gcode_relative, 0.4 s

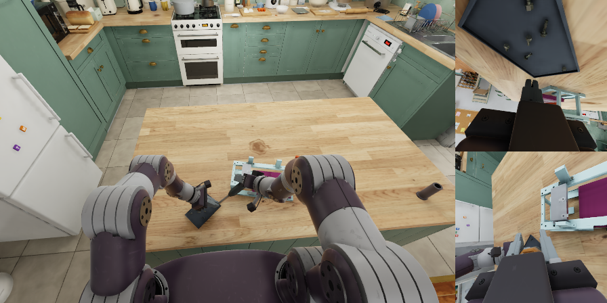R 453 -102 193, 63 44 -64, 0 -83 -56, 35. L 422 16 41, -1 -66 -75, 100 0 -1, 2. Base. Camera 20 -7 892, 64 -6 -76, -9 -100 0

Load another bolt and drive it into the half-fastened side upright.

T1 G91 G1 X0.1 Y2.5 Z-2.2 A0.0 B0.0 C0.0 S25.7
T2 G91 G1 X0.1 Y-0.4 Z0.7 A0.0 B0.0 C0.0 S0.0
